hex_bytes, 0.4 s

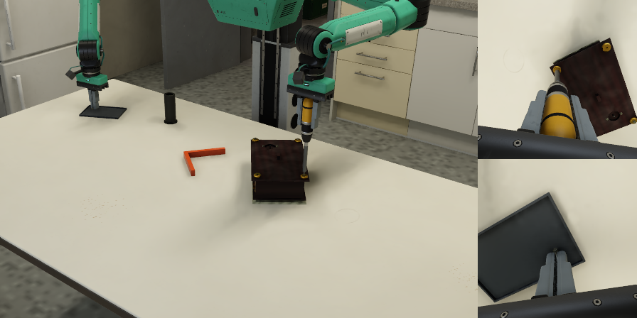R -527 845 2098, 0 100 0, -88 0 47, 2. L 182 619 1435, -2 100 -2, -80 0 60, 30. Base. Camera 860, 0 45 89, 100 -1 0

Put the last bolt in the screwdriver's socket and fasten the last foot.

800800800800800800FED80580281A800800800D25800800800
